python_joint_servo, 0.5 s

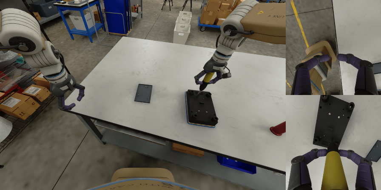R joints 110 18 -130 56 -69 33 33, 519 -307 151, 2 3 -100, -9 100 3, 23, tips 0 -21 128, 0 19 130. L joints 119 35 -124 103 -68 18 -47, 400 291 151, -1 0 -100, 93 -37 -1, 17, tips 0 17 130, 0 -16 131. Torso joints 463. Base. Head 0 50. Camera 101 1 568, 64 0 -77, 0 -100 0
right.servo_j([1.914, 0.320, -2.263, 0.970, -1.197, 0.584, 0.575])
right.gripper.move(0.023)
right.move_thumb(0.000, -0.021, 0.128)
right.move_index(0.000, 0.019, 0.130)
left.servo_j([2.078, 0.603, -2.170, 1.805, -1.182, 0.313, -0.814])
left.gripper.move(0.017)
left.move_thumb(0.000, 0.017, 0.130)
left.move_index(0.000, -0.016, 0.131)
torso.move(0.463)
base.move(0.000, 0.000, 0.000)
head.move(0.001, 0.873)

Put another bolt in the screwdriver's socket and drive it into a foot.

right.servo_j([1.908, 0.313, -2.267, 0.959, -1.196, 0.592, 0.572])
right.gripper.move(0.008)
right.move_thumb(0.000, -0.002, 0.118)
right.move_index(0.000, -0.011, 0.110)
left.servo_j([2.079, 0.603, -2.170, 1.805, -1.183, 0.314, -0.813])
left.move_index(0.000, -0.016, 0.130)
